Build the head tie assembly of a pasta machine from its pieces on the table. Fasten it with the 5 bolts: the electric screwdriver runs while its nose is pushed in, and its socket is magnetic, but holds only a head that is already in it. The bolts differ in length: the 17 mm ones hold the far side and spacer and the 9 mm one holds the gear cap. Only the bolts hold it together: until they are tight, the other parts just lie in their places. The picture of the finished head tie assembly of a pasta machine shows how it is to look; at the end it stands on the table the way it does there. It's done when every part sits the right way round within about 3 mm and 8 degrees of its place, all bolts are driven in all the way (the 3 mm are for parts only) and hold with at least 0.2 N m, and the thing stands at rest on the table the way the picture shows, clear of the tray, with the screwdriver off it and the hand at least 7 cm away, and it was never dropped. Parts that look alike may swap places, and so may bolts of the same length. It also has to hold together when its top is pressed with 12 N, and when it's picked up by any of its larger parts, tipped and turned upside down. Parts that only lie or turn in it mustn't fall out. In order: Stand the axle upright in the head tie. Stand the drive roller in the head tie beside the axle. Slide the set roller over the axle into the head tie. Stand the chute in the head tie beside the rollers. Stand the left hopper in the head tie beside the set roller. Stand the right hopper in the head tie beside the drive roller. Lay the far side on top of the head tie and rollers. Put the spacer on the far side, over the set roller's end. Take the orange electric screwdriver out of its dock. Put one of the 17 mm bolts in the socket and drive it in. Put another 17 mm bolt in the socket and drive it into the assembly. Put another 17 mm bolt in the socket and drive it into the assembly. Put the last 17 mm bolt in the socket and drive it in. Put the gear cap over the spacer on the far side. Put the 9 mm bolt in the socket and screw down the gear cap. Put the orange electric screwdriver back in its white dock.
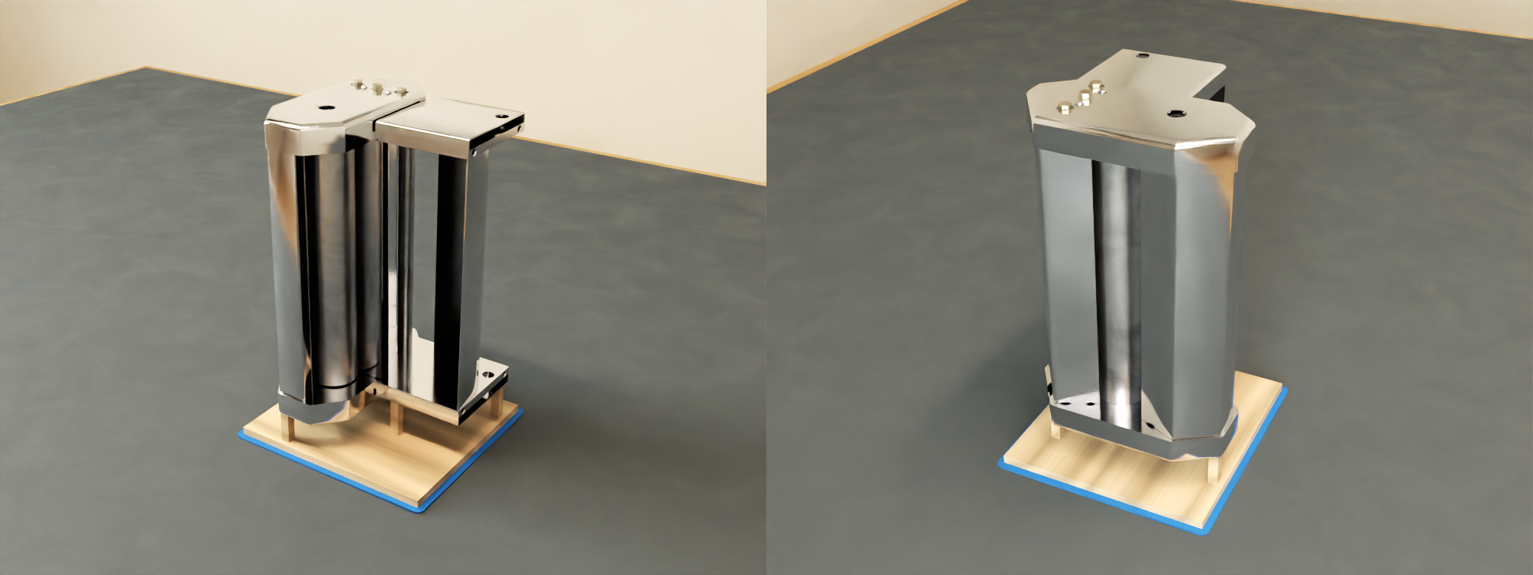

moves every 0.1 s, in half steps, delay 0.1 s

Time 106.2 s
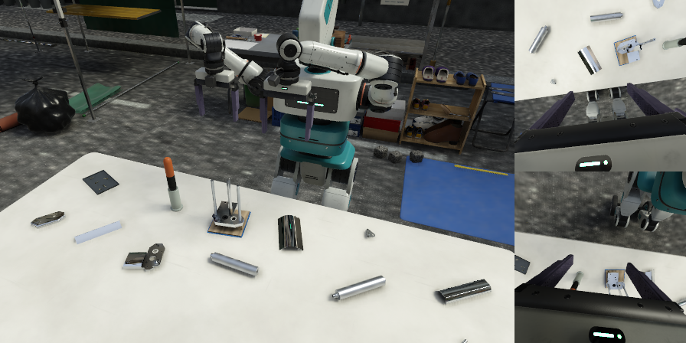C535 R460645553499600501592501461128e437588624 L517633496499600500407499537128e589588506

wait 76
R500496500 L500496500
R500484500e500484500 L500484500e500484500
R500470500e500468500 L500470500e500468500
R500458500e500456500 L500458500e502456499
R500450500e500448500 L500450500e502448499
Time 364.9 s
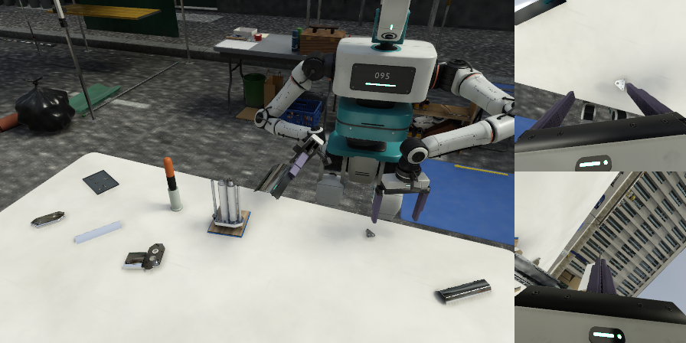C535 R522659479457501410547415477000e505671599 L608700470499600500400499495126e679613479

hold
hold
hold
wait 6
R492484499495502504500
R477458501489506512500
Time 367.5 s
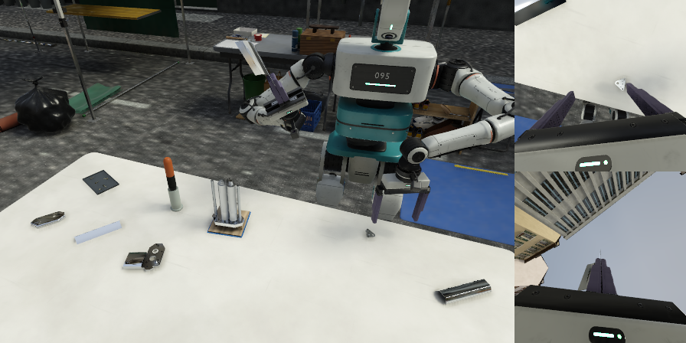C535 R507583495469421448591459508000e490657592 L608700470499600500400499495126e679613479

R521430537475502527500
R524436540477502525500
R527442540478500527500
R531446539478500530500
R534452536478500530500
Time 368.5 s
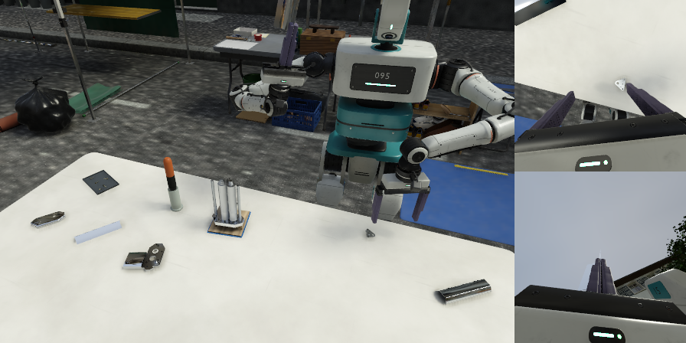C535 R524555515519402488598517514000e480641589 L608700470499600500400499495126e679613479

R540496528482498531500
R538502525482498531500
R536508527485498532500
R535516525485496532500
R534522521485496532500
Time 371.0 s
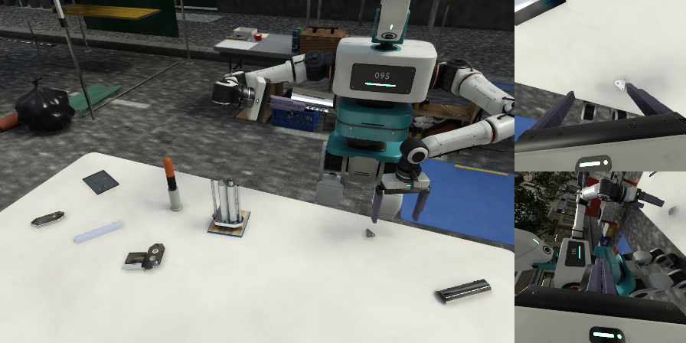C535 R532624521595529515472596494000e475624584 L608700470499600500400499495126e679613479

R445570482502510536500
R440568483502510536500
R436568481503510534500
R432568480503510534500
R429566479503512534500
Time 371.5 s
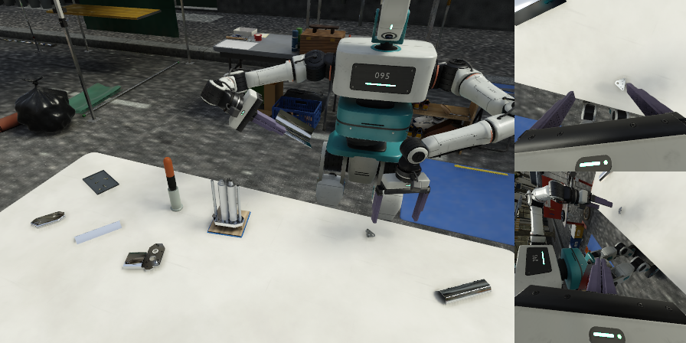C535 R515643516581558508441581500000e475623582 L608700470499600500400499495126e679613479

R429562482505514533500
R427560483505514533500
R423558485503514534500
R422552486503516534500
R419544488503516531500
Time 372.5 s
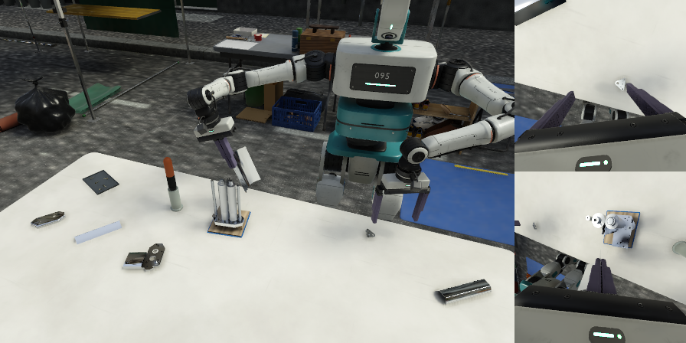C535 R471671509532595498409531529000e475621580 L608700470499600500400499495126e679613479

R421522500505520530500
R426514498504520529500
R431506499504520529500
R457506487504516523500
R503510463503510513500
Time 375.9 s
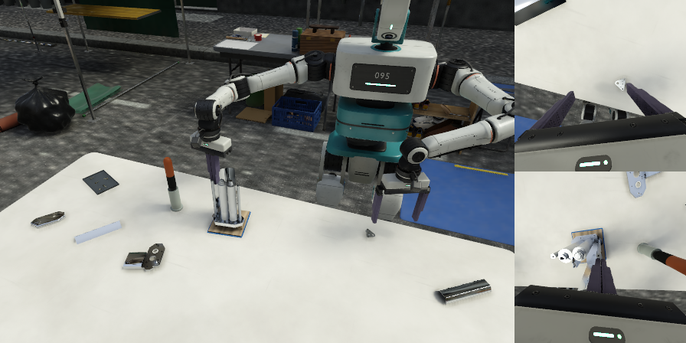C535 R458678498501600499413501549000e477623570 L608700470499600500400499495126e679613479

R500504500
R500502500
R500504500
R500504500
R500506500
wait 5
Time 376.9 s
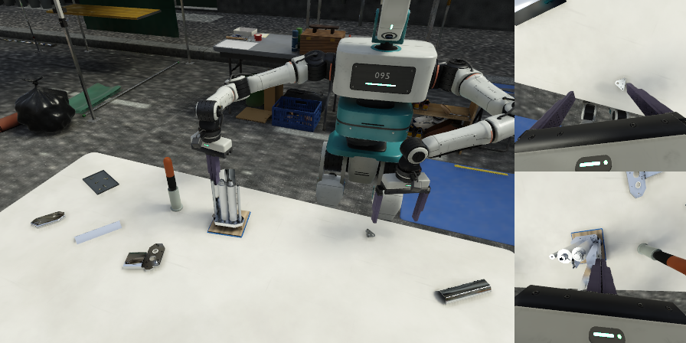C535 R458679498500600499413501549000e477624570 L608700470499600500400499495126e679613479

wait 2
R500506503500502500500
R502506506500504500500
R502504506
R504504507502500499500
R504506507502494499500
R502506506502492499500
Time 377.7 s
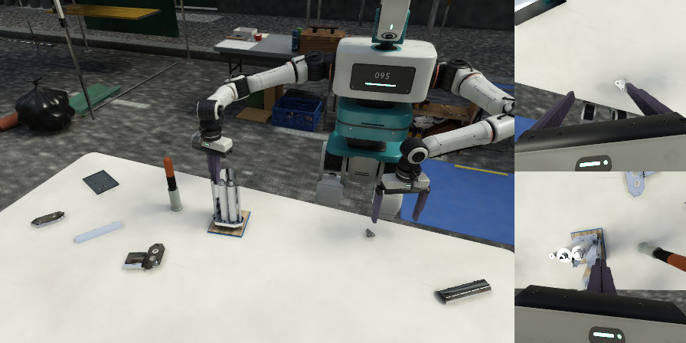C535 R458679499500600498414501551000e477624572 L608700470499600500400499495126e679613479

R503504503
R503504500
R502504499502504499500
R499504496502508499500
R498504494
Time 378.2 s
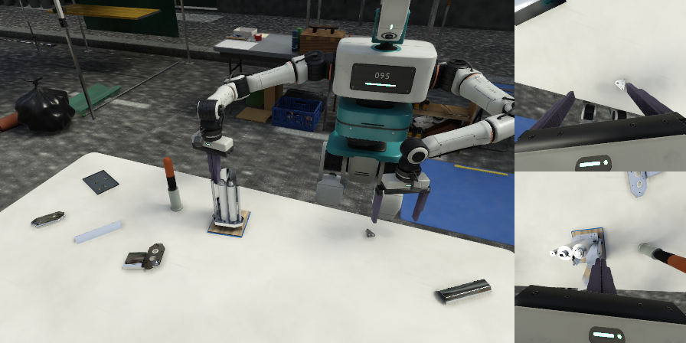C535 R459679499500600498413501549000e477624572 L608700470499600500400499495126e679613479

R496504493
R498502491500496500500
R498502491498492501500
R498502494497494500500
R497502497
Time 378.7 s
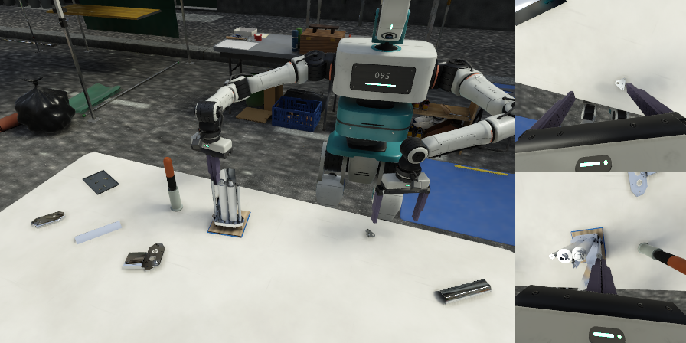C535 R458679498501600500412501548000e477624569 L608700470499600500400499495126e679613479

R499502498496504501500
R500502500497508503500
R500502500498504501500
R500502500497498500500
hold
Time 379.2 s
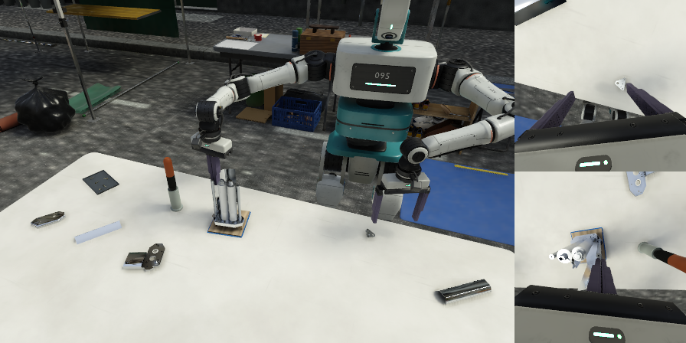C535 R458679498501600500414501550000e477624570 L608700470499600500400499495126e679613479

hold
hold
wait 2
R500502500500498500500
R500502500500496500500
hold
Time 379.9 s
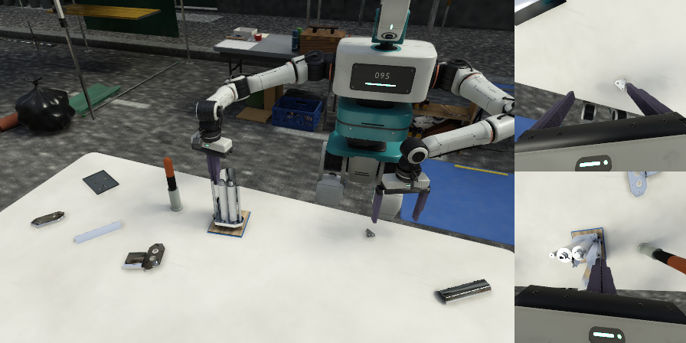C535 R458679498501600499413501549000e477624570 L608700470499600500400499495126e679613479

R501502504
R502502506500502500500
R502502506500506500500
R502502506502506499500
R504502502
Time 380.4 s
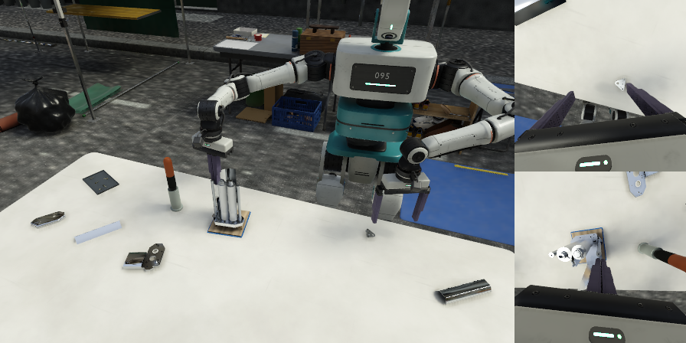C535 R458680499500600498414501550000e476624572 L608700470499600500400499495126e679613479

R503502500502498499500
R503504497502494499500
R500502494503494497500
R499502493
R498502491
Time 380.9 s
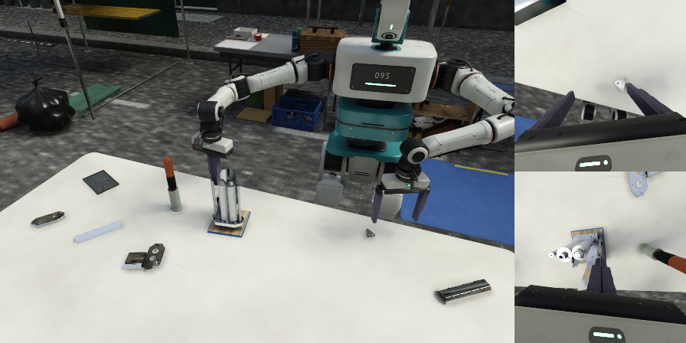C535 R458680498500600499412501548000e477624571 L608700470499600500400499495126e679613479

R496502493499506498500
R496502493497508500500
R496502495
R497502497496498501500
R499502498496494501500
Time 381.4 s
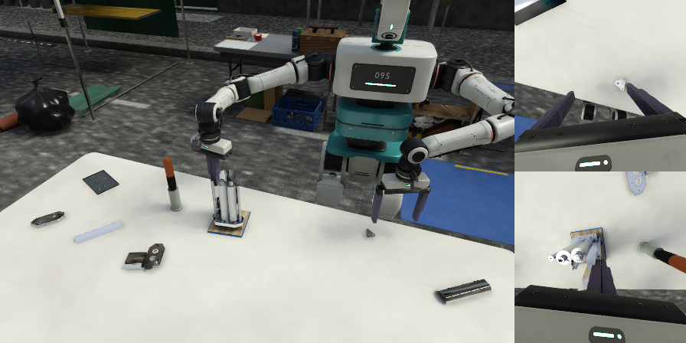C535 R458680498501600500414501551000e477624569 L608700470499600500400499495126e679613479

R500502500
R500502500
R500502500497502500500
hold
hold
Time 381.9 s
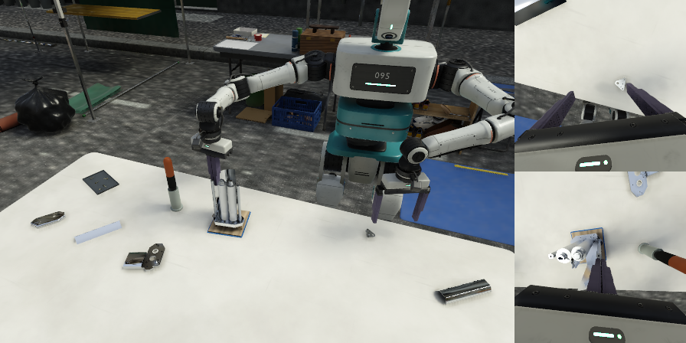C535 R458680498501600499413501549000e477624570 L608700470499600500400499495126e679613479

hold
hold
R502502499500500500514
R502502499500500500509
hold
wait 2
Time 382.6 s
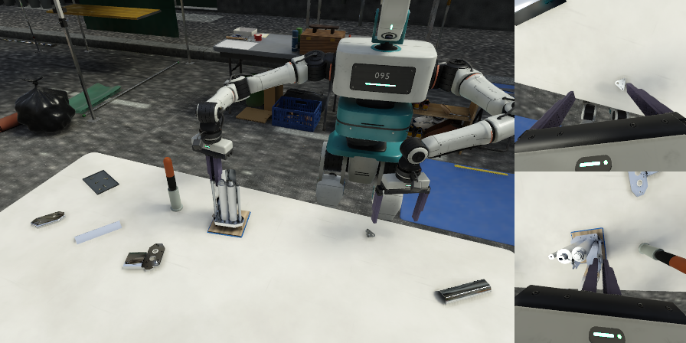C535 R458681498501600499413501549009e477624570 L608700470499600500400499495126e679613479

hold
hold
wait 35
R497490500 L500494500
R497466500 L500478500
R499438498500498500500 L500458500
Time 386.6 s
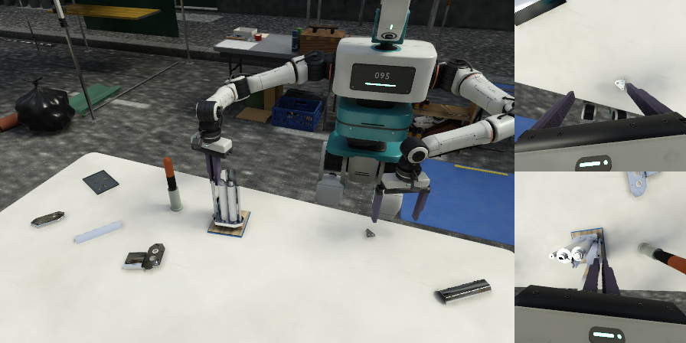C535 R458679498501600499413501549009e477624570 L607699470499600500400499495126e680613479

R502414499500496500500 L500440500
R517412498500490500500 L500430500
R550436494500480500500e498470494 L502426499
R579464487500474500500e497472497 L504424499
R592488484500474500500 L504424499
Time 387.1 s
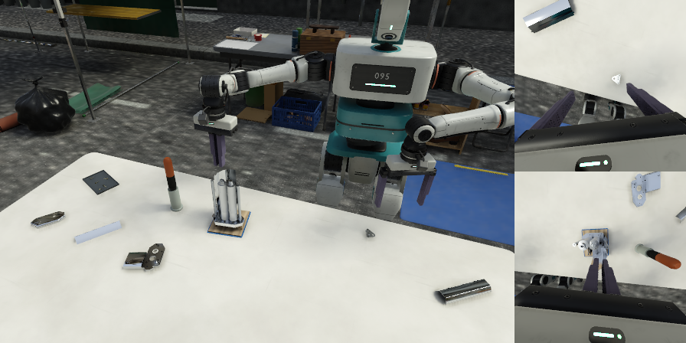C535 R465659497500600498408501539009e477617568 L608681470499600500400499495126e682605480

R599504483502474499500e504490489 L502424499
R599516483502476499500 L498428501
R596520483499478498500 L498430501
R598526484502480499500 L497428500
R598524482502480499500 L499426498
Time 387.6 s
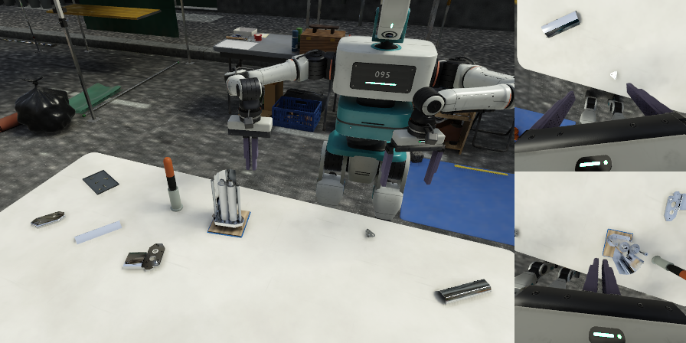C535 R492662492500600499401500517009e478616564 L608660470499600500400499495126e683595481

R592522484500482497500 L500426500
R587518488499484498500e514504467 L500430500
R585516488500484500500e514490464 L500442500e494470511
R576512487500486500500 L499454498
R557506490500492497500 L499464498
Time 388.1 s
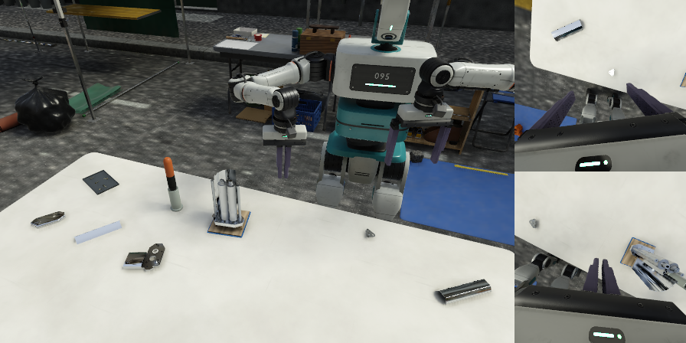C535 R517667488500600499400500500009e482617554 L608642470499600500400499495126e681587483

R534504494500496497500 L497476500
R516502497
L500498500
hold
hold
hold
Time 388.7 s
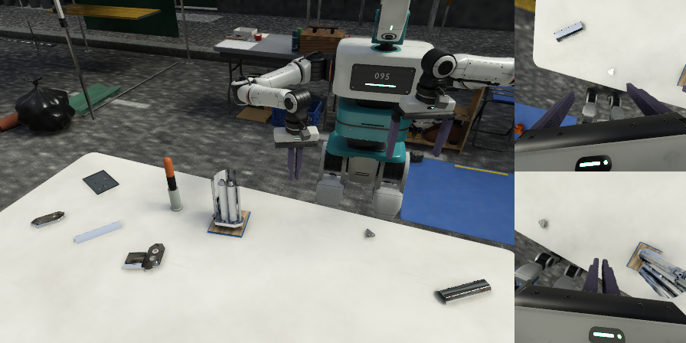C535 R524668487501600499400501497009e485618549 L607637470499600500400499495126e680584484

B499500498
R495500504 L494500500 B497500492
R488500510500502500500 L487500500500504500500 B495500485
R482500519500504500500 L479500503500506500500 B493500477
R479500521500506500500 L474500504500506500500 B490500470
R479500521500508500500 L474500504500506500500 B488501463
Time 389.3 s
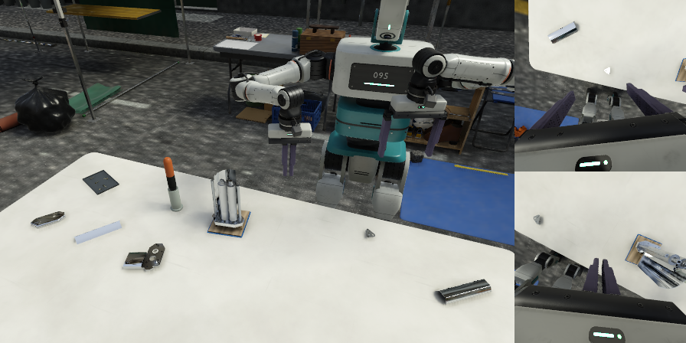C535 R518668495501600499400501503009e482618559 L600638472499600501400499501126e674584483

R481498521500506500500 L476498505500506500500 B486501456
R484498522500506500500 L477500507498506501500 B484501450
R484500524500506500500 L475500508498506501500 B481501444
R486500523500506500500 L478498508500506500500 B480501439
R487500522500506500500 L481498509500506500500 B479501434
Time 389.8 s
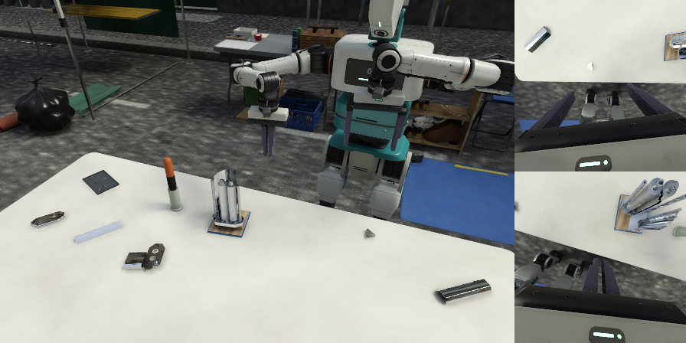C535 R502668528501600499404501527009e481617598 L577638486499600501403499525126e651584482

R490500519 L482500507500504500500 B477501430
R492500518500504500500 L487502509498504501500 B476501426
R496500517 L489500509498504501500 B475502424
R498500513500502500500 L491500508 B474502422
R499498508 L493500504500502500500 B474502420
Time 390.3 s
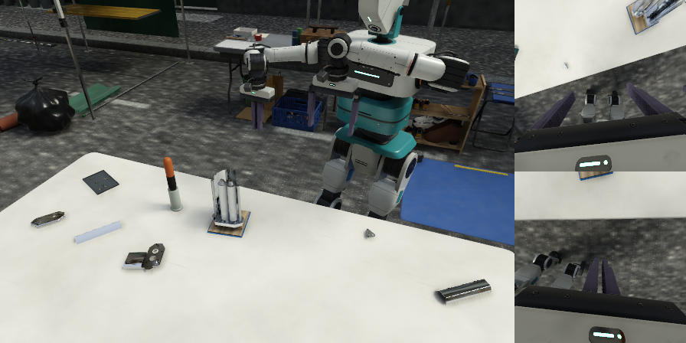C535 R495668578500600498417501556009e496617652 L553637515500600501416500554126e622583490

R499498508502502499500 L495500504 B474502418
R499500508 L497500503 B474502418
R500500503501502502500 L498500501 B474502420
L502500499 B474502421
R500500494500500500500 L503500497 B475502423
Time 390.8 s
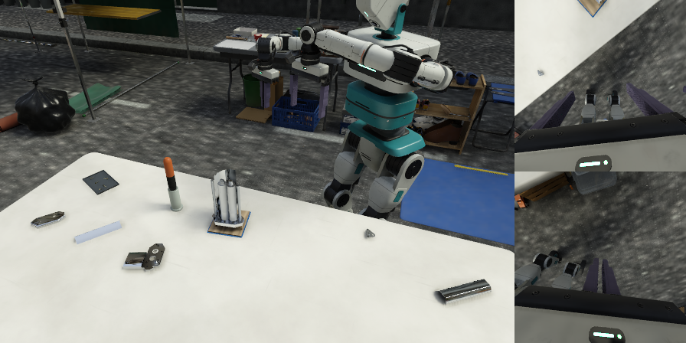C535 R505668630500600498440501580009e530617699 L539638552500600501438500578126e597583506

R499500493500498500500 L503500495 B476502426
R498500491 L503500492500498500500 B477501429
R498500489500498500500 L504500489 B478501433
R495500485500496500500 L505500488501496502500 B479501438
R493500482502496499500 L504500483501496502500 B481501443
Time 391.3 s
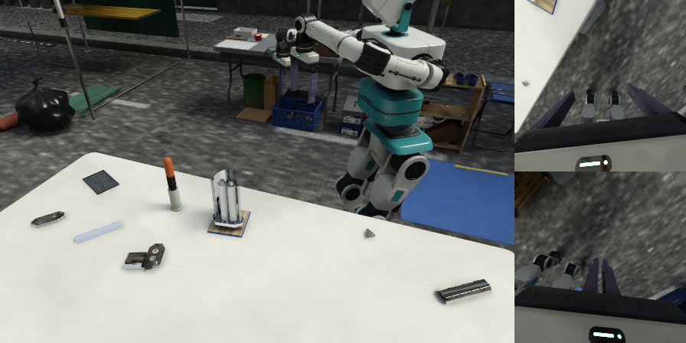C535 R527668669499600498464501593009e570617729 L539638584501600500462500592126e582584524

R491498481502496499500 L504500480500496500500 B484501448
R489500478500494500500 L504500480500496500500 B486501455
R489502478500494500500 L503500479500494500500 B487500462
R488500476500494500500 L503500476500494500500 B489500468
R486500478500494500500 L503500476500494500500 B492500475
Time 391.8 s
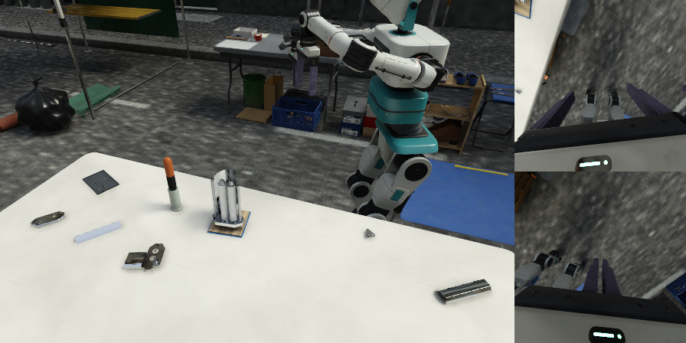C535 R545668686499600499477501597009e596618739 L544637601500600501475499597126e576584534

R483500475500494500500 L503500476500494500500 B495500483
R484500472500494500500 L502500475502494499500e509496477 B497500490
R485500473500494500500 L503500473502494499500 B500500497
R488500476500494500500 L503500476500494500500 B506500500
R488502484 L501502483499496498500 B514500500
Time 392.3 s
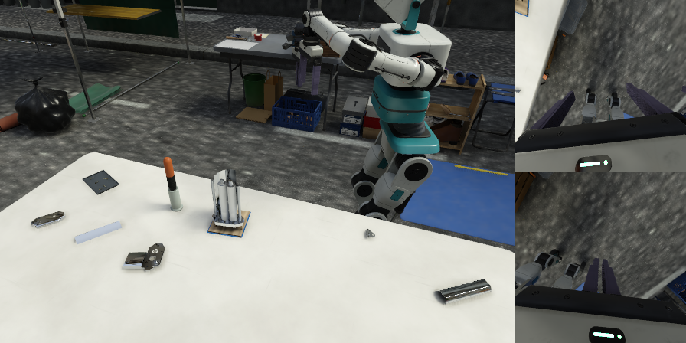C535 R547668686499600499477501597009e600618737 L547637601500600501475499597126e576584532

R491502492500498500500 L499502493499498498500 B522500500
L499502498 B529500500
R499500498 L499500498 B536500500
B543500499
B549500499
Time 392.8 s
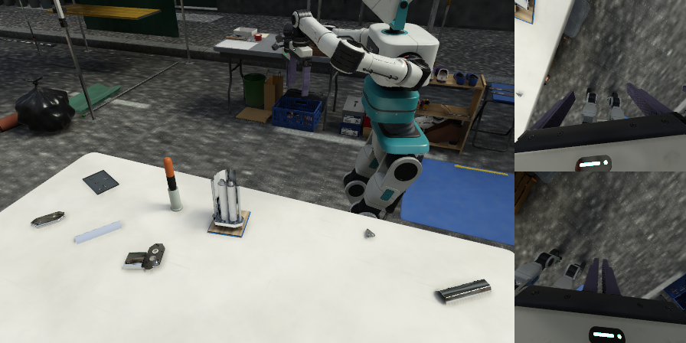C535 R533668684499600499475501597009e584618736 L534637599500600501473499596126e564584531

B554500500
B559500500
B563500499
B566500499
B568500500
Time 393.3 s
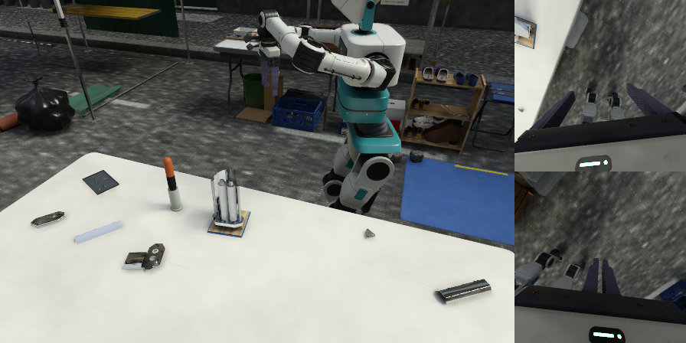C535 R502668686499600499475501597009e554618738 L503637601500600501474499596126e532584533

B569500500
B569500499
B568500499
B566500500
B564500500
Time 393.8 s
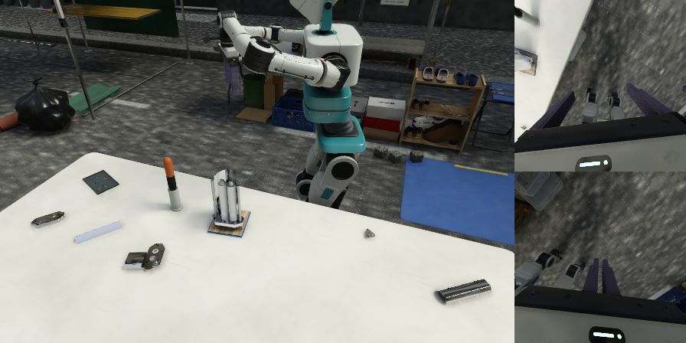C535 R463668689500600499475501597009e516618740 L464637603500600501474499597126e494584535

B561500499
B557500499
B552500500
B546500500
B539500500
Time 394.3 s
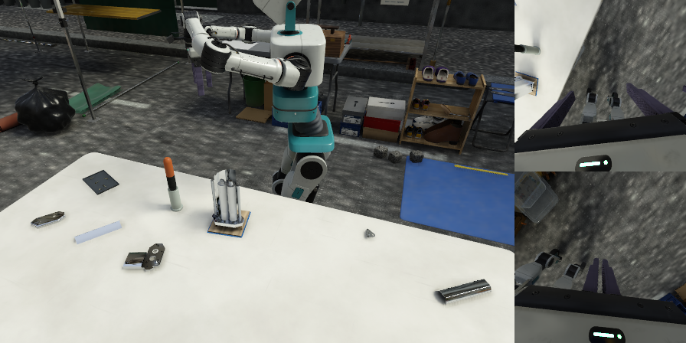C535 R430668691500600499476501597009e483618742 L431638606500600501474500597126e460584538

B533500500
B526500500
B518500500
B510500500
B503500501
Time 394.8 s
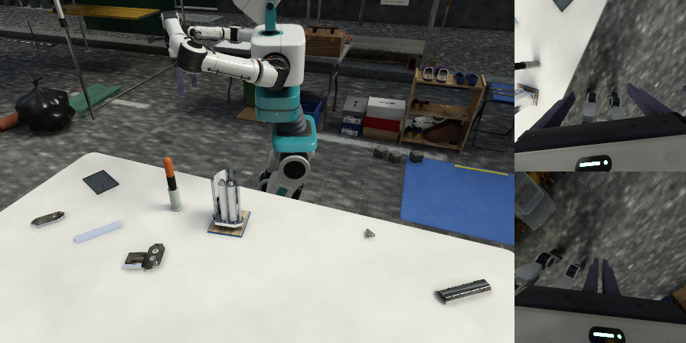C535 R413668692500600499476501597009e466618743 L414638607501600501474500597126e444584539

R500498497 L503500497500498500500 B502500506
R494500490501498502500 L504500489 B504500513
R487502479500494500500 L501502480500496500500 B507500522
R485500473500492500500 L502500475500494500500 B509500530
R485498471500494500500 L506500474500492500500 B512500537
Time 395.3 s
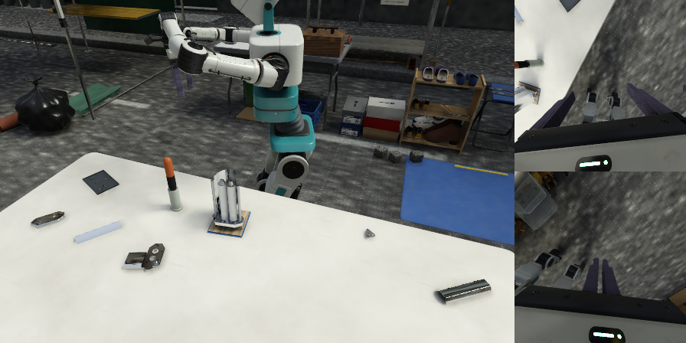C535 R407668685499600499470501595009e457618739 L413638600500600500468500595126e445584534

R488500471500494500500 L509500474500492500500 B514501544
R489502472500494500500 L507500475500494500500 B516501551
R492500472500494500500 L509500477500494500500 B517501557
R493500477500494500500 L509500479502494499500 B519501563
R494500478500494500500 L508500482502496499500 B521501568
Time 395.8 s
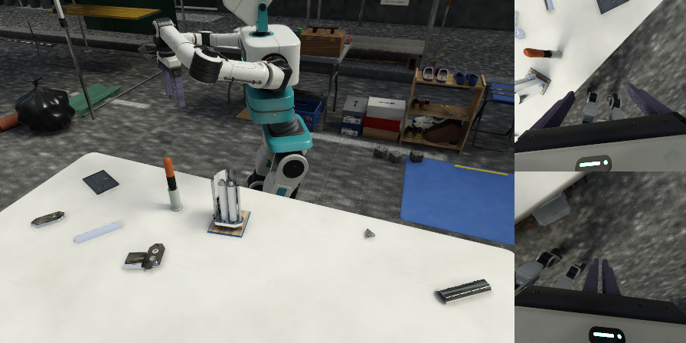C535 R388668654500600498448501585009e426618717 L415637573500600501446499584126e460585515

R496500477501494502500 L510500484500496500500 B522501571
R499500480 L509500487499496498500 B522502574
R501500486498498501500 L509500489499496498500 B523502578
R500500487498498501500 L508500491500496500500 B524502580
R499500490500498500500 L506500495 B524502580
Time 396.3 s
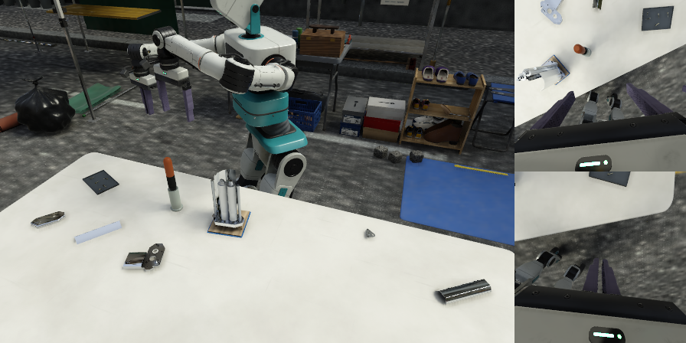C535 R374668608500600499423501564009e391618680 L425637540500600501422499562126e485586497

R500498494500498500500 L503500497 B524502580
B524502580
B524501578
R500500503 L498500501 B523501576
R498500507 L495500504 B522502573
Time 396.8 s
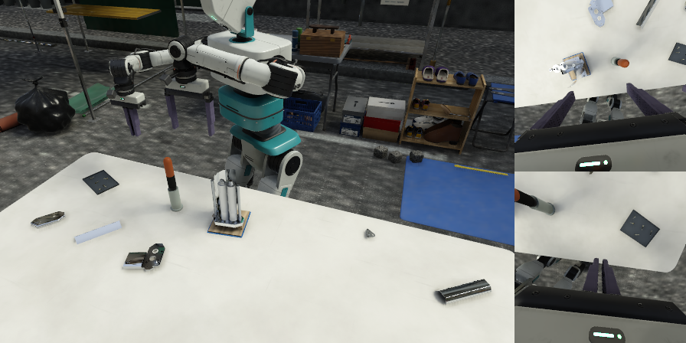C535 R374668560501600499407501536009e368618633 L444638511499600501406499535126e514586489

R497500508500502500500 L493500504500502500500 B521502569
R495500510500504500500 L491500502500504500500 B520501565
R491500513500504500500 L487500503 B518501560
R489500518498504501500 L484500506499504498500 B516501554
R487500519498506501500 L481500506500506500500 B514500547
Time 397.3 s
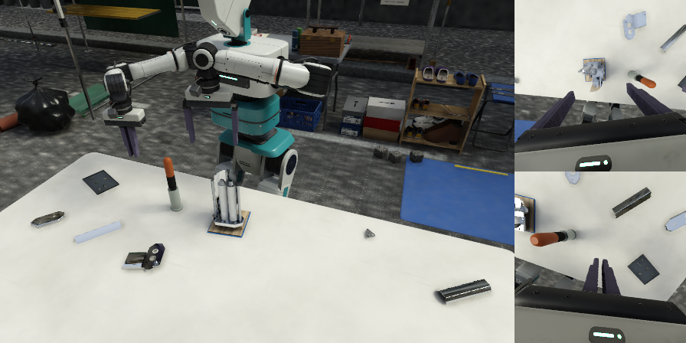C535 R383668524501600499401501513009e359618593 L463638493499600501401499511126e537586490

R484500519500506500500 L480500504500506500500e483492502 B512500540
R481500521500506497500 L477498504500506500500 B510500533
R481500521500506500500 L477498504500506500500 B508500525
R481500521500506500500 L476500505500506500500 B505500518
R480500523500506500500 L474500504498506501500 B503500510
